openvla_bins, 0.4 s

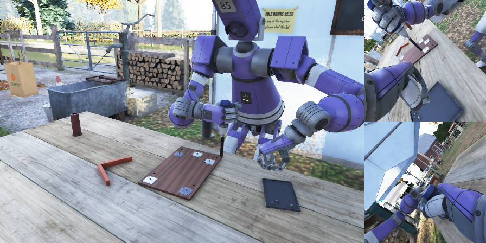R 210 -39 873, 99 -6 11, 13 35 -93, 0, tips 35 64 103, 20 38 68, 5 37 67, -9 34 62. L 292 166 819, 3 97 23, 92 6 -40, 0, tips 18 -41 106, 19 -54 107, 7 -44 64, -10 -42 57. Base. Camera 498, 0 -94 -35

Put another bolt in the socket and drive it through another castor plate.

112 114 110 124 145 102 0 128 128 128 128 128 128 129 128 128 128 128 128 107 116 130 97 206 180 0 128 128 128 128 128 128 128 128 128 128 128 128 128 128 128
